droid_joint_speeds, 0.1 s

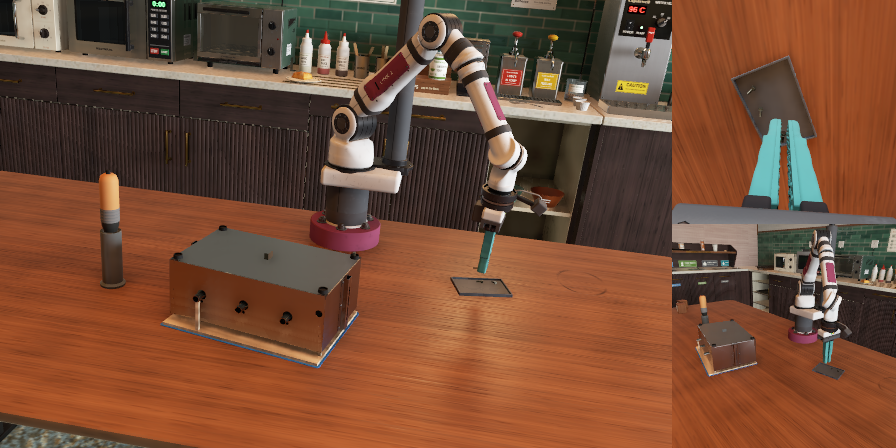R joints -56 37 107 -8 47 142, 197 319 819, -9 -3 -100, 97 -21 -8, 6. Camera 1500 181 1355, -93 -13 -35, -16 98 8

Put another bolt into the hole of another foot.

[0.80, -0.33, 0.26, 0.44, 0.38, -0.99, 1.00]
